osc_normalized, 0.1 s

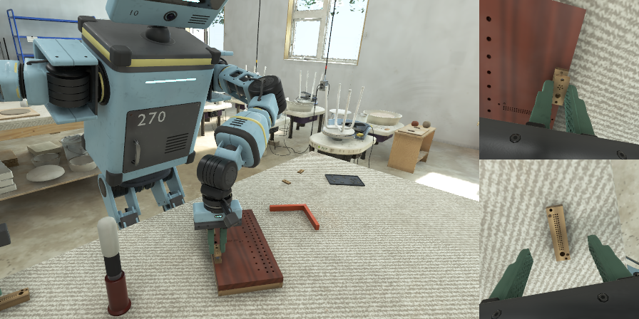R 230 -504 834, 1 0 -100, -99 11 -1, 70. L 457 -93 825, 0 0 -100, -55 -84 0, 16. Base. Camera 909 -492 1303, -64 67 -37, 71 70 4

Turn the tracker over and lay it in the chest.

[0.000, 0.000, 0.000, 0.000, 0.000, 0.000, -0.28, 0.000, 0.000, -0.012, 0.000, 0.000, 0.000, 1.00, 0.000, 0.000, 0.000]
